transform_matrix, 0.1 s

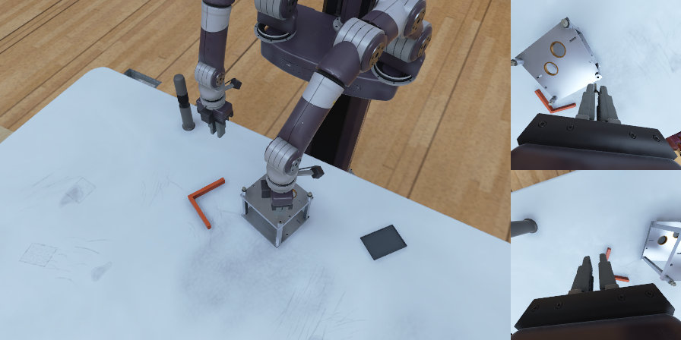R 381 -211 946, -1 0 -100, 7 100 0, 16. L 544 82 971, 0 0 -100, 84 55 0, 11. Base. Camera 1020 286 1863, -50 -29 -81, -49 87 0
right matrix: -0.997 0.071 -0.009 0.381 0.071 0.997 0.005 -0.211 0.009 0.004 -1.000 0.946; gripper: 0.016
left matrix: -0.548 0.836 -0.003 0.544 0.836 0.548 -0.001 0.082 0.000 -0.003 -1.000 0.971; gripper: 0.011
base: 0.000 0.000 0.000

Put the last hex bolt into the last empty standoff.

left matrix: -0.548 0.836 -0.002 0.544 0.836 0.548 -0.001 0.084 0.000 -0.003 -1.000 0.970; gripper: 0.000
